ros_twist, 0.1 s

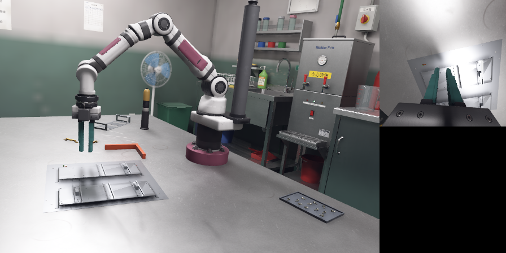R 457 -62 67, 0 1 -100, -88 47 0, 17. Camera 711 862 376, -57 -79 -22, -82 56 10

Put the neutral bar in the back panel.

twist: {linear: {x: -0.063, y: -0.188, z: -0.002}, angular: {x: 0.01, y: 0.00, z: -0.31}}
gripper: {position: 0.017}
